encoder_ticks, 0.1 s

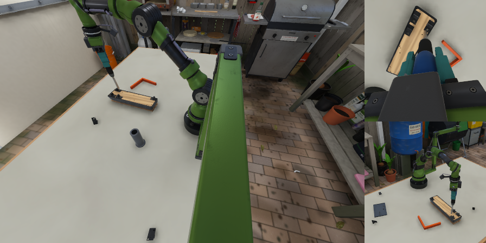R joints 9 40 -7 52 -26 104 -83, 530 -104 232, 4 3 -100, 59 -81 0, 37. Camera -3 427 540, 14 -60 -78, -97 -23 0
2148,2508,1973,2640,1752,3227,1107,37

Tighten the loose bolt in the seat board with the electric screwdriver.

2154,2522,1974,2626,1755,3226,1102,0
